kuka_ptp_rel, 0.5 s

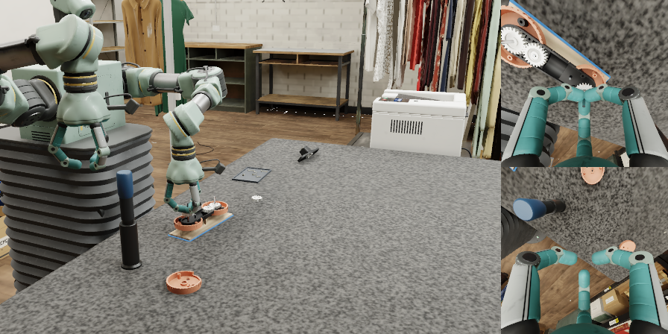R joints 131 63 -115 92 -117 126 -118, 450 -437 270, 0 0 -100, 17 -99 0, 25, tips 0 -21 133, 18 10 133, -18 10 132. L joints 95 -6 -103 79 -112 93 24, 472 -114 59, 2 2 -100, 86 -52 1, 0, tips 0 8 132, 7 -4 132, -6 -4 132. Torso joints 268. Base. Camera 1103 -1154 555, -38 88 -30, 92 40 0

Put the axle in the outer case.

L: PTP_REL {A1 -0.15, A2 -0.34, A3 -0.14, A4 -0.31, A5 -0.14, A6 -0.07, A7 0.10}
L: SET_index({index_x -1.4, index_y 0.2, index_z -1.2})
